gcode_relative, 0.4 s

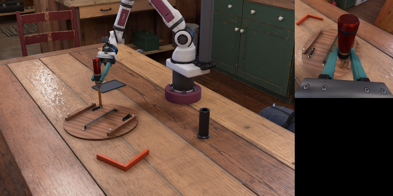R 386 -89 907, 65 54 -54, 63 -78 -2, 30. Camera 964 1347 1509, -45 -79 -41, -86 50 -2

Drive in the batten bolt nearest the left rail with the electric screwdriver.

G91 G1 X5.5 Y-15.8 Z1.6 A6.7 B2.1 C-0.1 S0.0
